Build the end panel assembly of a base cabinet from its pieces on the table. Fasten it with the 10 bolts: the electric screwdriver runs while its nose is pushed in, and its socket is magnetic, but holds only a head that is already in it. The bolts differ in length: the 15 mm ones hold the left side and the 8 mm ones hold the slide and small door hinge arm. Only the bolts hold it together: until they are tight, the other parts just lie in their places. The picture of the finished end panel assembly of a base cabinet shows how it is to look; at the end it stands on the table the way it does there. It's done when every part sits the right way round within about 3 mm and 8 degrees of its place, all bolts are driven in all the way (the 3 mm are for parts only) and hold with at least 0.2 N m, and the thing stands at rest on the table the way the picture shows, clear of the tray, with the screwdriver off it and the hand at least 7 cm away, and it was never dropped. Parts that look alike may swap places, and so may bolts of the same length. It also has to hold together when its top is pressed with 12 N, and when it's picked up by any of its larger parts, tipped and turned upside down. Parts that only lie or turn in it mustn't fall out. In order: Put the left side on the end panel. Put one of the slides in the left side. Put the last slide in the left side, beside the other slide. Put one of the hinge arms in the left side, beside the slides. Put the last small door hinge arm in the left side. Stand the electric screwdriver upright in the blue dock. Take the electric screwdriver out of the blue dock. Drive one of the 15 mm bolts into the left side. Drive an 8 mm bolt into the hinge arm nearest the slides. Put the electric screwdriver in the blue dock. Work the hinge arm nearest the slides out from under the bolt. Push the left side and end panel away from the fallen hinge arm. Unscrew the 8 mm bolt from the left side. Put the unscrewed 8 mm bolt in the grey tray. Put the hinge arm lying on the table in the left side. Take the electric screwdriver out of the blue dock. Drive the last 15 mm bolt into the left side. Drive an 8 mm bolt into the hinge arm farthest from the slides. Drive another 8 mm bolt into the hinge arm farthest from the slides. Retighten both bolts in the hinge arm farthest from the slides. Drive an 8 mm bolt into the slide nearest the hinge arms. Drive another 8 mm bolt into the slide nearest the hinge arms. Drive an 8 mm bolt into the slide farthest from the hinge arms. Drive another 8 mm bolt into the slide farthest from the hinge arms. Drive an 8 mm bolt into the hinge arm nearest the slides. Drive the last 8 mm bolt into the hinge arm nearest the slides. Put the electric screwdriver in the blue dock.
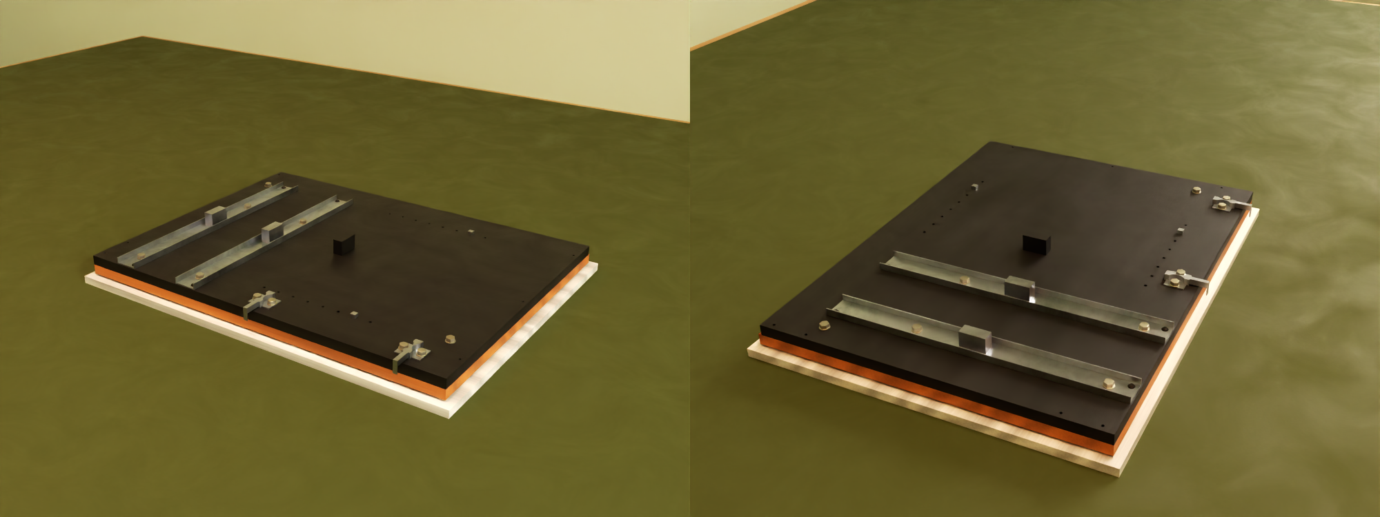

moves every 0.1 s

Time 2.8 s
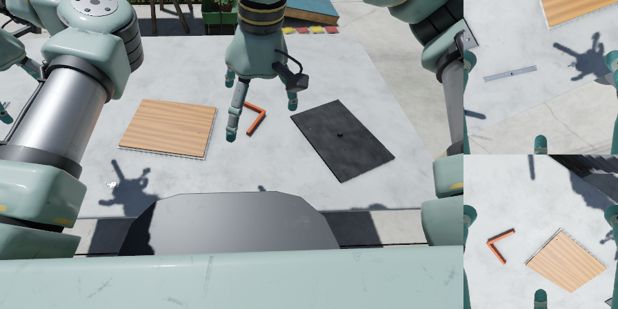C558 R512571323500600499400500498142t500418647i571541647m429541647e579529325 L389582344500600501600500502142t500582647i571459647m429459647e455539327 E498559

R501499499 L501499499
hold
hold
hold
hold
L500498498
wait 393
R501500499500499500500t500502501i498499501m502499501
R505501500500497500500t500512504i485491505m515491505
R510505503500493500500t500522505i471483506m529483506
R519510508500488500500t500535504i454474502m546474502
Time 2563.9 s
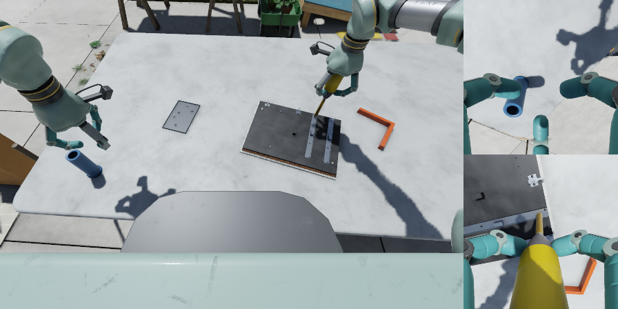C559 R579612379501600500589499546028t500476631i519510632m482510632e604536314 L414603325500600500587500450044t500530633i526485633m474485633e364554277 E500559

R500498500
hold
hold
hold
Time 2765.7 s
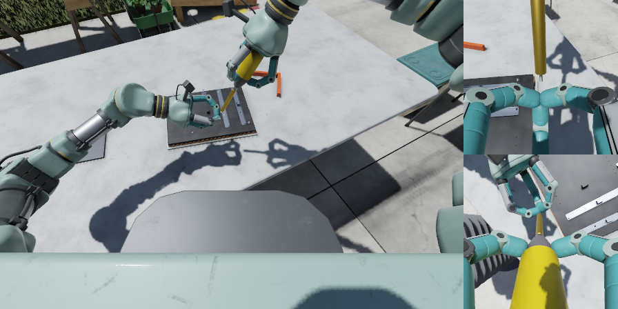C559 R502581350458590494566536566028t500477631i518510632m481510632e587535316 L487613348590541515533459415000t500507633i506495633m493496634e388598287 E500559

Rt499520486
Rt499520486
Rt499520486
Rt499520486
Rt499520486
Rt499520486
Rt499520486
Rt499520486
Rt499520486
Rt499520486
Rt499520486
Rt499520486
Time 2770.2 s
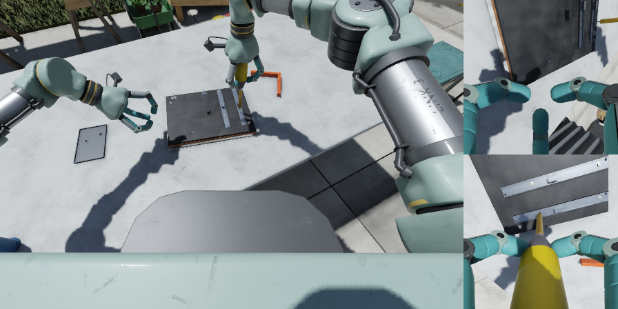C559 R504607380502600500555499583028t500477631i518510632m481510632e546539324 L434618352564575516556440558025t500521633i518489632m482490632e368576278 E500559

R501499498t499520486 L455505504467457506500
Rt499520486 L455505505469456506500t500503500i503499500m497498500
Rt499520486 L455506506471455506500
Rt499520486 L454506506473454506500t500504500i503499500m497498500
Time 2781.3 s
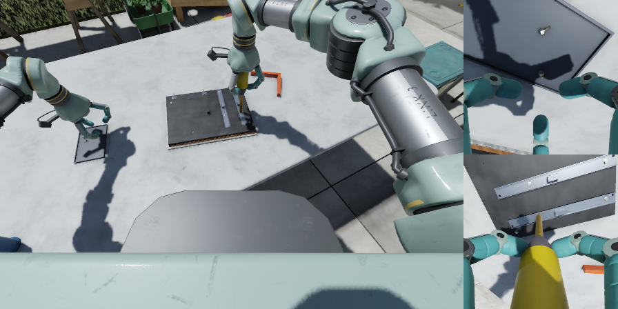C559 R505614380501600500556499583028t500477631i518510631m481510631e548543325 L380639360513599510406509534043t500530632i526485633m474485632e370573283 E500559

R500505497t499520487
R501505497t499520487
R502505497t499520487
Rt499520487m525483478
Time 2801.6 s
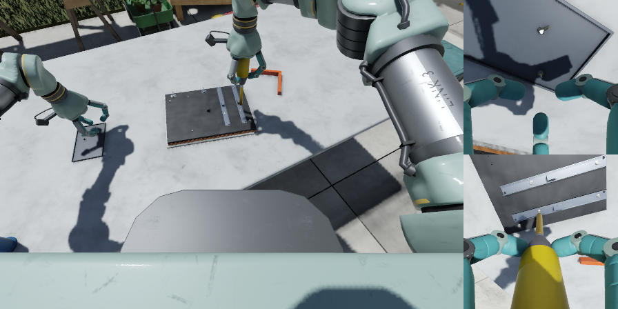C559 R509604382501600500556499583028t500477631i518510632m481510632e551534325 L384637361513599510406509534034t500525632i522487633m478488633e373572284 E500559

Rt499521486 L501504498500496500500t500490500i491505500m509505500
Rt499521486 L501505498500496500500t500491500i495503500m504502500
Rt499521486 L501506499500496500500t500491500m504502500
Rt499521486 L501506499500496500500t500498500i495503500m504503500
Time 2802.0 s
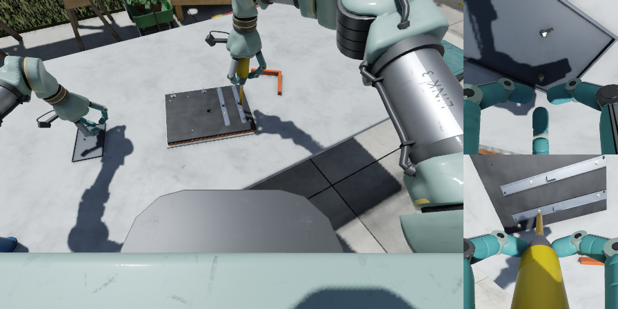C559 R509604382501600500556499583028t500477631i518510632m481511632e551534325 L384639361513599511405509530017t500515633i515492633m485491633e373574284 E500559

Rt499521486 L501507499500496500500i498501500m502501500
Rt499521486 L501506498t500497497i493504496m507504496
Rt499521486 L501506498t500490493i486508489m514508489
Rt499521486 L501504498t500485490i481511483m519511484
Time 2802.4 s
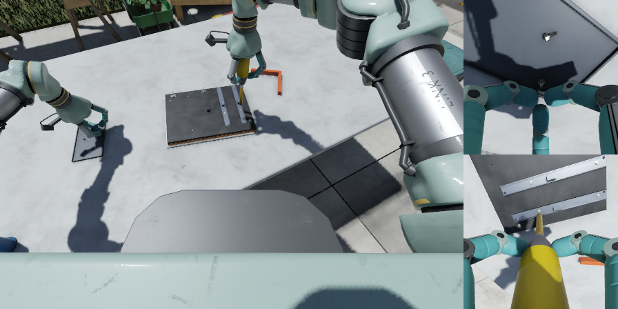C559 R509604382501600500556499583028t500477631i518510632m481511632e551534325 L384641361513599511404509527009t500513631i510494631m489494631e374575284 E500559

Rt499521486 Lt500489493i486508488m514508489
Rt499521486 Lt500504504i505497505m496497505
Rt499521486 L501499499
Rt499521486
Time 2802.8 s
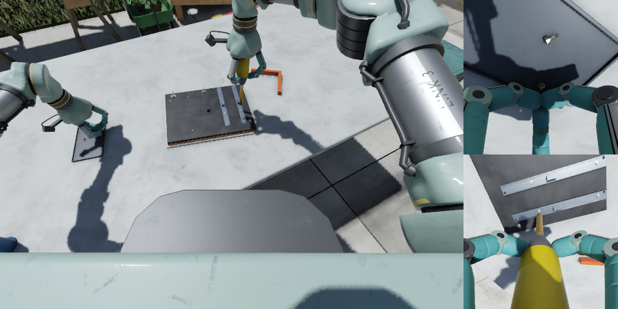C559 R509604382501600500556499583028t500477631i518510632m481511632e551534325 L384643361513599511404509526003t500510631i508496631m492496630e374575284 E500559

Rt499521486i479489484 Lt500502502m497498502
Rt499521486
Rt499520486
Rt499520486
Rt499520486
Rt499521486 L501498498
Rt499521486 L500499498
Rt499521486 L500500498
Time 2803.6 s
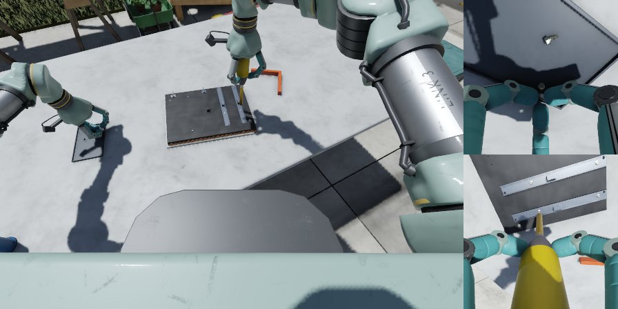C559 R509604382501600500556499583028t500477631i518510632m481511632e551534325 L384643361513599511404509526008t500512633i511494633m489494632e374575284 E500559

Rt499520486 L500501498
Rt499520486 L500501498
Rt499520486 L501501499
Rt499521486 L501501499
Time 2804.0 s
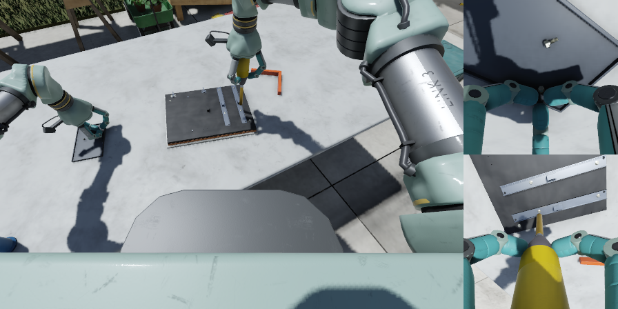C559 R509604382501600500556499583028t500477631i518510632m481510632e551534325 L383644361513599511404509526008t500512633i511494633m489494632e374576284 E500559

Rt499521486 L501501499
Rt499521486m525482475
Rt499520486 L501500498
Rt499520486 L501500498
Rt499521486
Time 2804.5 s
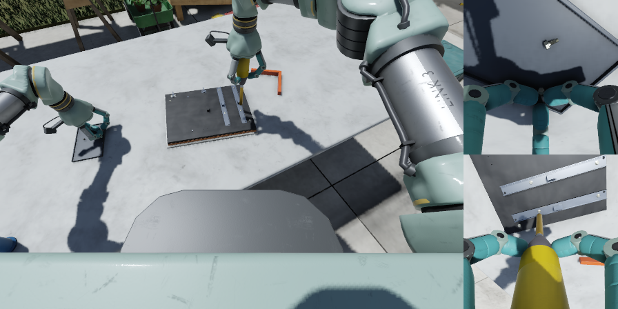C559 R509604382501600500556499583028t500477631i518510632m481510632e551534325 L384645361513598512404509526008t500512633i511494633m489494632e374576284 E500559

Rt499521486
Rt499521486
Rt499520486 Lm500500501
Rt499520486 L501498499
Rt499521486
Rt499521486
Rt499521486
Rt499520486
Rt499520486 Lm499500501
Rt499521486
Rt499521486
Rt499521486 Lt500495500i496502500m503502501
Rt499520486 Lm504502501
Rt499520486 Lt500495500i495502500m504502500
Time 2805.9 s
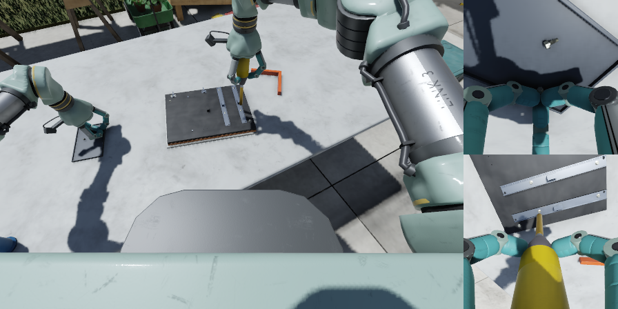C559 R509604382501600500556499583028t500477631i518510632m481510632e550534325 L383644361513599511404509526001t500508633i508496633m492495633e374576284 E500559

Rt499521486 Lt500495500i495502500m504502500
Rt499521486 Lt500498499i498501499m502501499
Rt499521486 Lt500497497i496503496m504503497
Rt499520486 Lt500497496i495503495m505503496
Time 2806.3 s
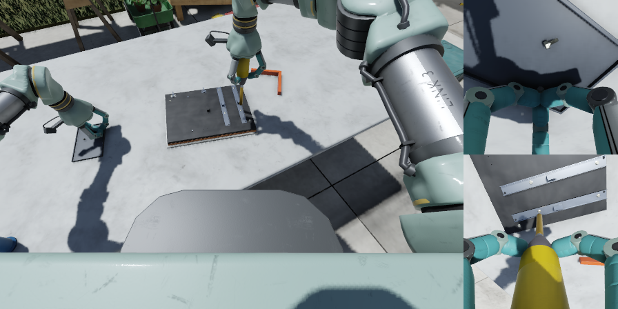C559 R509604382501600500556499583028t500477631i518510632m481510632e550534325 L383644361513599511404509526000t500507633i507496633m493496633e374576284 E500559

Rt499520486m525482476 Lt500495497i494504496
Rt499521486 Lm505503497
Rt499521486m525482475
Rt499521486
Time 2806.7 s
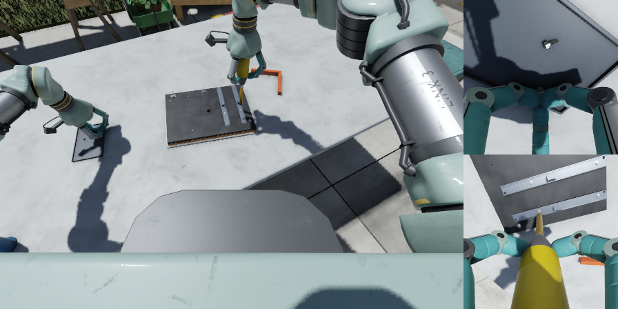C559 R509604382501600500556499583028t500477631i518510632m481510632e550534325 L383645361513599511404509526000t500507633i507496633m494496632e374576284 E500559

Rt499520486
Rt499520486m525482476
Rt499521486
Rt499521486m525482475
Rt499521486
Rt499521486
Rt499521486m525482476
Rt499521486
Rt499521486
Rt499520486
Rt499520486
Rt499521486m525482475
Rt499521486
Rt499521486
Rt499521486m525482476
Rt499521486
Rt499521486
Rt499521486
Rt499521486
Rt499521486
R501497497500501500500t499521486
R501496496500504501500t499521486
R500493493500508502500t499520486 L501496499
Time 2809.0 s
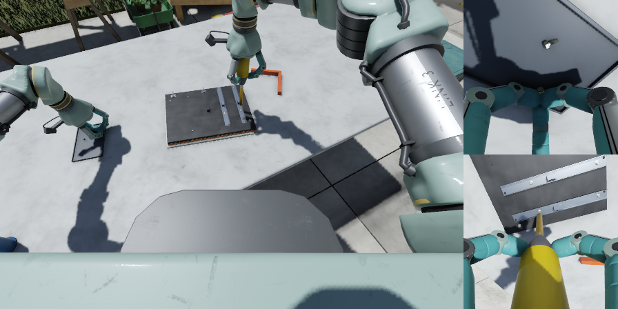C559 R509604382501600500556499583028t500477631i518510632m481510632e551534325 L383644361513599511404509526000t500507633i507496634m494496632e374576284 E500559

R500489489499515503500t499521486 L501492498
R499485485498523504500t499521486 L500486498
R498480479497533506500t499521486 L500478498
R497476474495541507500t499521486 L501470498501501500500
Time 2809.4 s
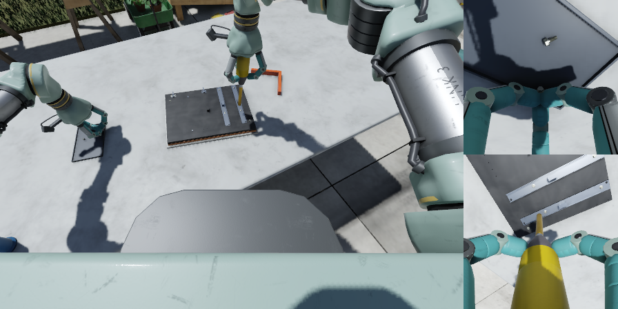C559 R508601378497600499572503570028t500477631i518510632m481510632e555531325 L383642361513599511404509526000t500507633i507496634m494496632e373575283 E500559

R496473471494546508500t499520486 L506464498501505500500
R496471470492549508500t499520486 L513462497502511499500
R496470469491551508500t499521486 L522464497504520498500
R496471468490551507500t499521486m525481475 L531469495506530497500
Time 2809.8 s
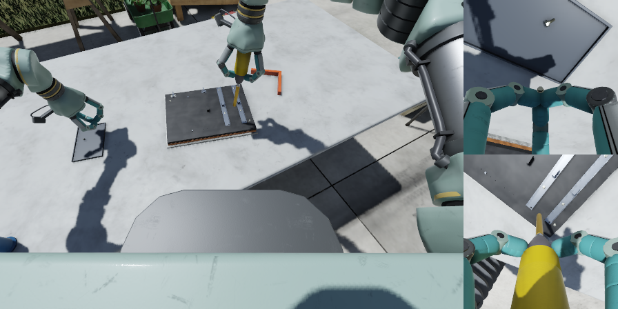C559 R506593370488599496595513527028t500477631i518510632m481510632e564527323 L386631361515598512407509535000t500507633i507496634m494496632e371570283 E500559

R496471468488551507500t499521486 L541477495510541496500
R496471468487551506500t499520486 L550484493513550495500
R496471469486550506500t499521486m525482476 L555489493516555494500
R495472471486548505500t499521486 L559492492518558494500
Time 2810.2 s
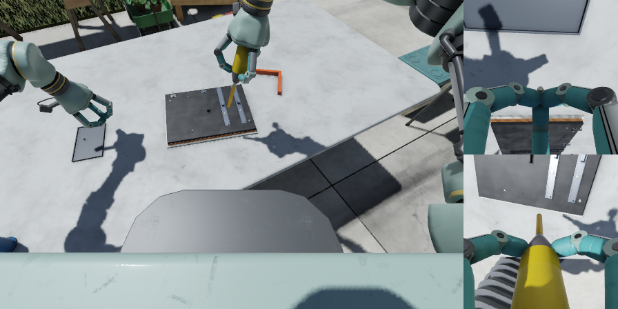C559 R504585361478597493594519473028t500477631i518510632m481510632e573524321 L399626360525596514433507574000t500507633i507496634m494496632e370569282 E500559

R496474474486542505500t499521486 L560492492521559494500
R497479477488536504500t499520486 L561493491524559494500
R499484483491527503500t499520486 L561493491526559495500
R500489487493519502500t499521486 L561494490529558495500
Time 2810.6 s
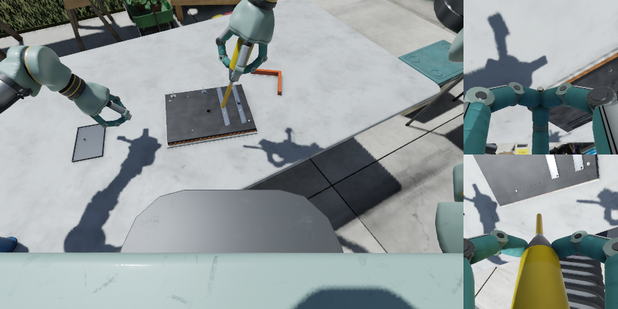C559 R502579355471595491577518439028t500477631i518510632m481510632e578522319 L415624358538591515481492598000t500507633i507496634m494496632e371571282 E500559

R500492492t499521486m526482475 L562494491531557495500
Rt499521486 L562494491533555495500
Rt499520486 L562493493535554495500
Rm525482476 L561493493537552495500
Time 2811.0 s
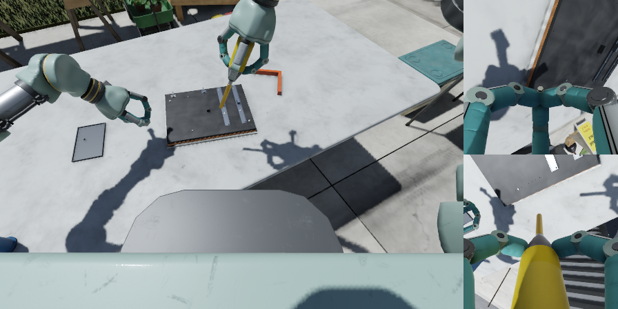C559 R502577353469594490569515429028t500477631i518510632m481510632e580522319 L434623356552584516536461585000t500507633i507496634m494496632e373575283 E500559

Rt499521486 L561493493539551495500
Rt499521486m525482475 L560494493541549495500
Rt499521486 L560494492543548495500
Rt499520486 L560494491545546495500
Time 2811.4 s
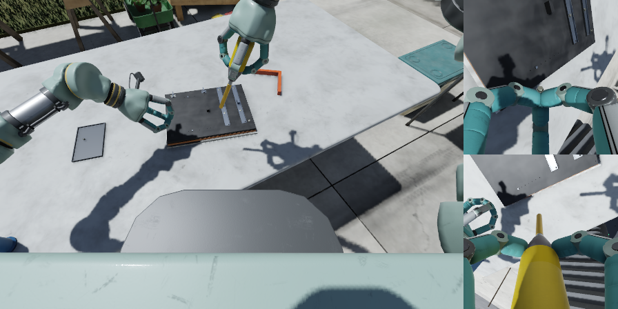C559 R502577353469594490568515429028t500477631i518510632m481510632e580522319 L452621354565574516567434534000t500507633i507496634m494496632e376580285 E500559

Rt499520486 L560494490547544495500
Rt499521486 L560494490548542495500
Rt499521486 L558494490548539496500
Rt499521486 L555493491546535496500
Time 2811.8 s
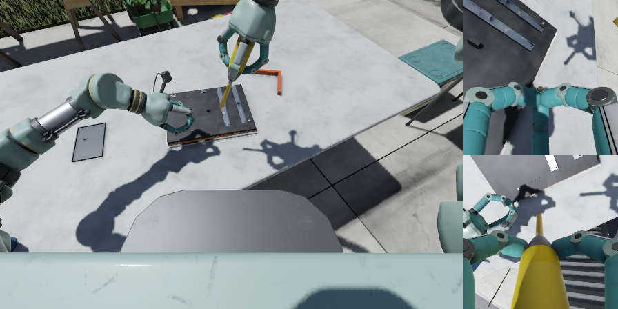C559 R502577353469594490569515429028t500477631i518510632m481510632e579522319 L470619352577562516564430468000t500507633i507496634m494496632e382587288 E500559

Rt499520486m525482476 L549490493540529496500
Rt499520486 L541487495532523496500
Rt499521486 L531484497523516497500
Rt499521486 L522483498515510498500
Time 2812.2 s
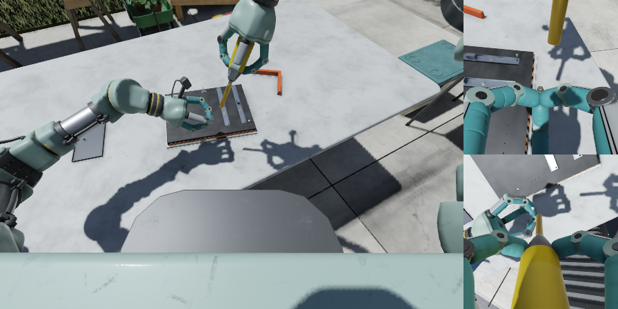C559 R502577353469594490569515429028t500477631i518510632m481510632e579522319 L486616350584551515543451424000t500507633i507496634m494496632e387591291 E500559

Rt499521486 L513485500
Rt499520486 L508488500
Rt499520486
Rt499521486
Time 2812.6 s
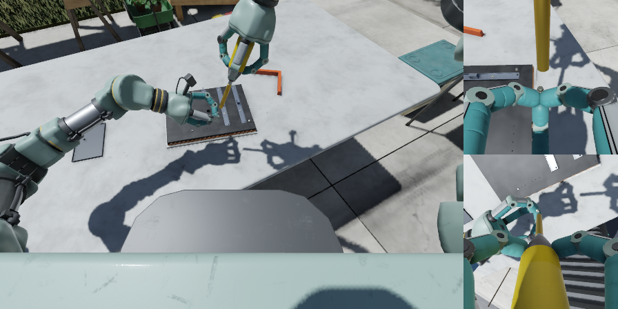C559 R502577353469594490569515429028t500477631i518510632m481510632e579522319 L489612350586550515539456419000t500507633i507496634m494496632e389591293 E500559

Rt499521486
Rt499521486 L501498499
Rt499520486
Rt499520486
Rt499521486
Rt499521486
Rt499521486
Rt499520486
Rt499520486
Rt499521486
Rt499521486
Rt499521486
Rt499520486
Rt499520486
Rt499521486
Rt499521486
Rt499521486
Rt499520486
Rt499520486
Rt499521486
Rt499521486
Rt499521486
Rt499520486
Rt499520486
Rt499521486
Rt499521486
Rt499521486
Rt499520486i479488483
Rt499520486
Rt499521486
Rt499521486m526481475
Rt499521486
Rt499521486
Rt499520486m525482476
Rt499520486
Rt499521486
Rt499521486m526481475
Rt499521486
Rt499521486
Rt499520486m525482476
Rt499520486
Rt499521486
Rt499521486m526481475
Rt499521486
Rt499520486
Rt499520486m525482476
Rt499521486
Rt499521486 L501497498500500501500
Rt499521486m525481475 L502495498499500502500
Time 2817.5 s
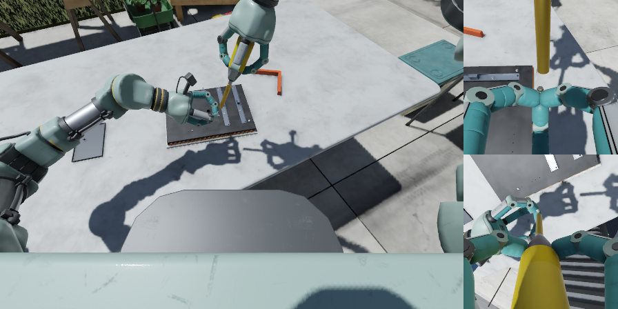C559 R502577353469594490569515429028t500477631i518510632m481510632e579522319 L490612350586550515539456419000t500507633i507496634m494496632e389590293 E500559

R501498498501499500500t499521486 L503492497499500503500
Rt499520486i479489483 L504489497498499504500
R501498499501498500500t499520487m525482476 L505487497498499504500
R501498499501498500500t499521486 L505487497497499504500
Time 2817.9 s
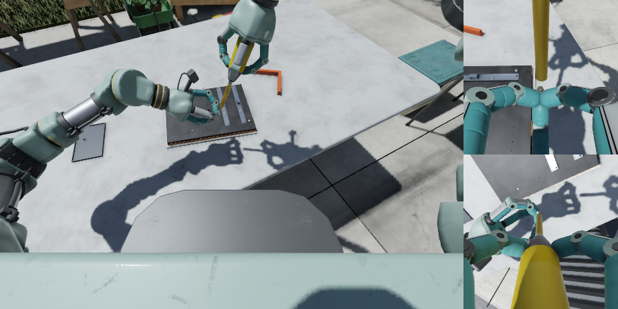C559 R502577353469594490569516430028t500477631i518510632m481510632e579522319 L490610350584553514541456420000t500507633i507496634m494496632e389588295 E500559

R501498499501497500500t499521486 L504489497
R501498499502494501500t499521486 L503491498
R501498499506483502500t499520486 L502493499
R501497498511469503500t499520486
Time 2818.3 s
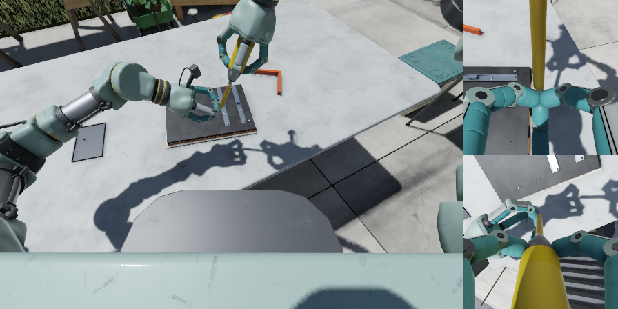C559 R502577353469595490572517433028t500477631i518510632m481510632e579522319 L491607350582555513542456421000t500507633i507496634m494496632e390586297 E500559

R501498498516455504500t499520486 L502496500
R501498498518449504500t499521486
R501498498512465503500t499521486 L502497499
R501498498503491501500t499520486 Li494504495
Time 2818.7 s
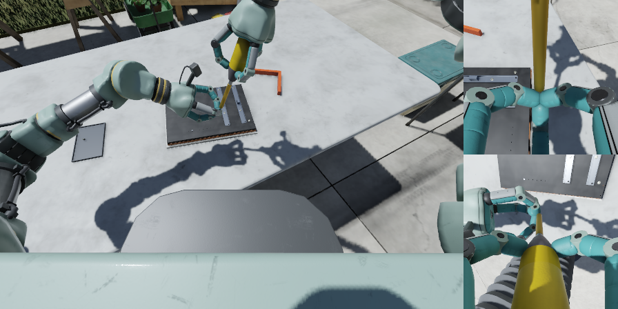C559 R502577353469595491593528477028t500477631i518510632m481510632e580522319 L491607350582555513542456421000t500507633i507496634m494496633e390586297 E500559

R501498498493521498500t499520486
R501498499485544496500t499520486
R501498499480557495500t499520486
R501498499478564495500t499520486
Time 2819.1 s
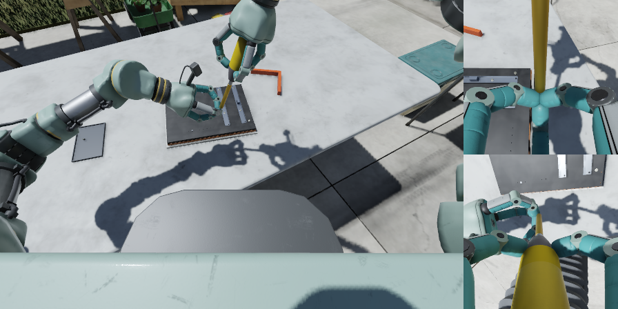C559 R502577353469595491582522447028t500477631i518510632m481510632e579522319 L492607350582555513542456421000t500507633i507496634m494496633e390586297 E500559

R501498499478566494500t499520486
R501498499478564494500t499520486
R501498499483549495500t499521486 L501498499
Rt499521486
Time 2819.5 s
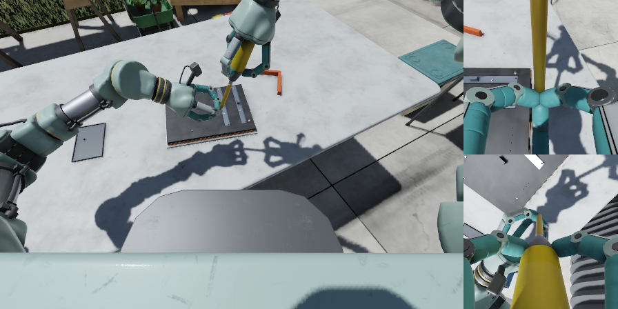C559 R502577353468594490539503408028t500477631i518510632m481510632e580522319 L492607350582555513542456421000t500507633i507496634m494496633e390586297 E500559

R501498498499505499500t499521486
R501498498506486501500t499520486
R501498498510473502500t499521486
R500498499512467503500t499521486
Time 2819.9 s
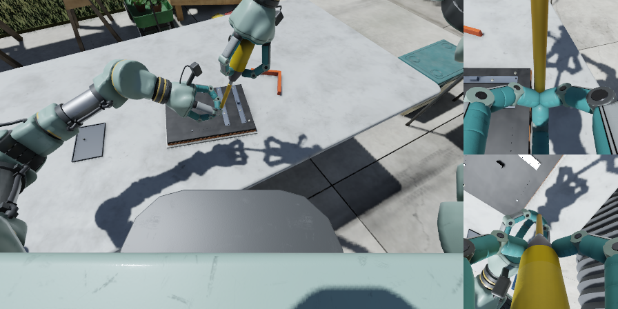C559 R502577353468594490531500405028t500477631i518510632m481510632e580522319 L492607350582555513542456421000t500507633i507496634m494496633e390586297 E500559

R500498499512464503500t499521486
R500498499513463503500t499520486 L501498499
R500497498513463503500t499520486
R501497498513464503500t499521486
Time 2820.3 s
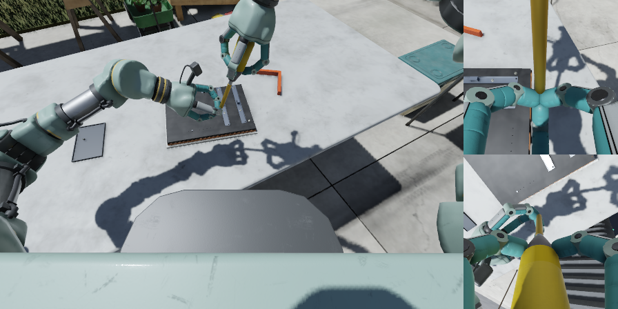C559 R502577353469595490566514427028t500477631i518510632m481510632e579522319 L492606350582555513542456421000t500507633i507496634m494496633e390585297 E500559

R501497498511469503500t499521486
R501497499509474503500t499520486
R501497499506483502500t499520486
Rt499520486
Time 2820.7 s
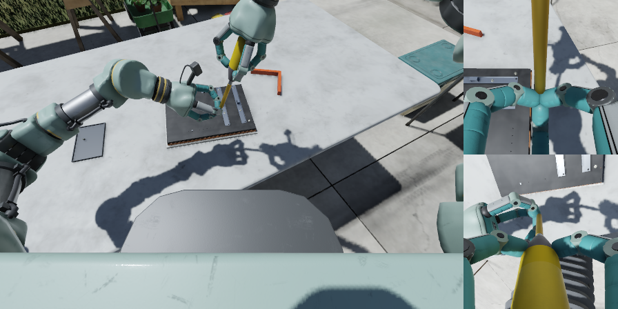C559 R502577353469595491584523451028t500477631i518510632m481510632e580522319 L492606350582555513542456421000t500507633i507496634m494496633e390585298 E500559

Rt499521486
Rt499521486
Rt499520486
Rt499520486
Rt499520486
Rt499521486
Rt499521486
Rt499521486
Rt499520486 L500500498t500496497i495503496m504503497
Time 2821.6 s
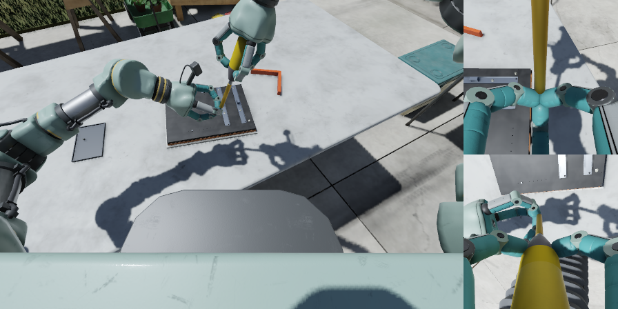C559 R502577353469595491586524454028t500477631i518510632m481510632e580522319 L492606350582555513542456421000t500507633i507496634m494496633e390585297 E500559

Rt499520486 L499503498m504502498
Rt499520486 L498506498t500497498i496503497m503502498
Rt499521486 L497509498
Rt499521486 L497511497
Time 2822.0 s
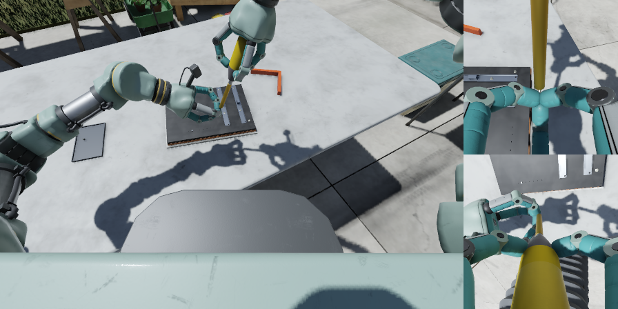C559 R502577353469595491586524454028t500477631i518510632m481510632e580522319 L491608350582555513542456421000t500507633i507496634m494496633e390586297 E500559

Rt499520486i479488483 L497511497i497502497
Rt499520486 L497510497
Rt499520486
Rt499521486 L499503498i497502498m502502498
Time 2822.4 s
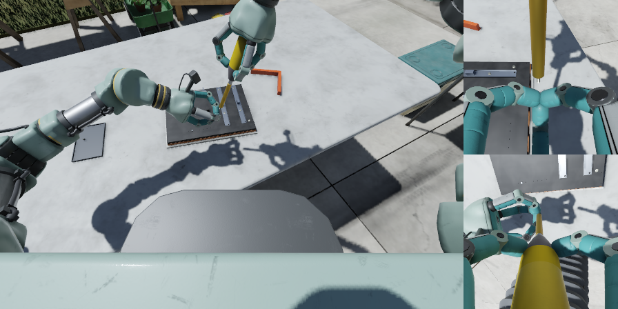C559 R502577353469595491586524454028t500477631i518510632m481510632e580522319 L490612349582555513542455421000t500507633i507496633m494496633e389588295 E500559

Rt499521486
Rt499521486
Rt499521486 Lt500498498
Rt499521486
Rt499521486
Rt499521486
Rt499520486
Rt499520486
Rt499521486
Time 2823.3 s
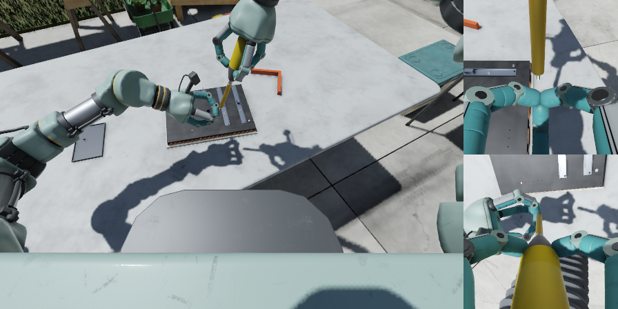C559 R502577353469595491586524454028t500477631i518510632m481510632e580522319 L490612349582555513542456421000t500507633i507496633m493496633e389588295 E500559

Rt499521486
hold
Rt499520486
Rt499520486
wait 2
Lt500497498i496502497m503502498
Lt500495496i493504495m506504496
Lt500494496i492504494m507504495
hold
